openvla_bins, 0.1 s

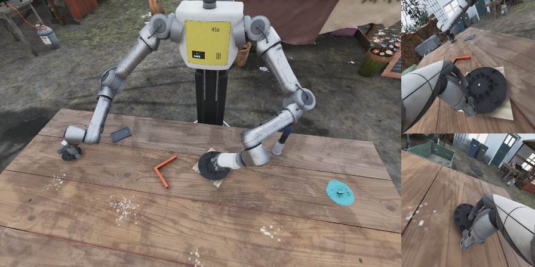R -697 122 1014, -6 73 68, -86 -38 34, 16, tips 16 28 122, 17 74 124, 7 47 74, -11 45 66. L 107 159 897, -4 52 85, 99 16 -5, 18, tips 16 -27 123, 17 -75 124, 6 -47 80, -11 -44 71. Base. Camera 870, -2 -63 -78

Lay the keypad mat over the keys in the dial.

128 127 127 128 128 128 3 128 128 128 128 128 128 128 128 128 128 128 128 132 126 125 128 128 128 45 128 128 128 128 128 128 128 128 128 128 128 128 128 128 128
